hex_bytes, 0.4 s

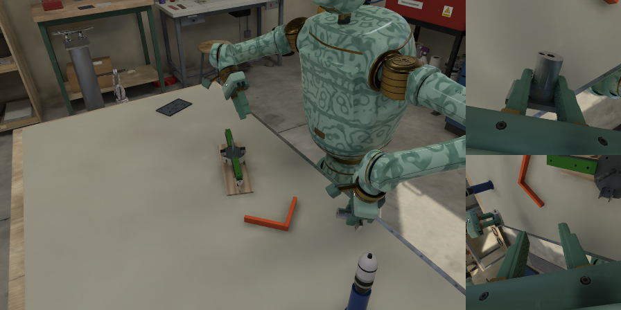R 10 557 1032, 31 71 -63, -31 70 64, 39. L 271 672 672, -9 94 33, 17 -31 93, 29. Base. Camera 779, -3 57 82, 100 5 0

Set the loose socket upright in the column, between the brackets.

800800800800800800A63B37B2F8CB7298F1A1BFED800800800
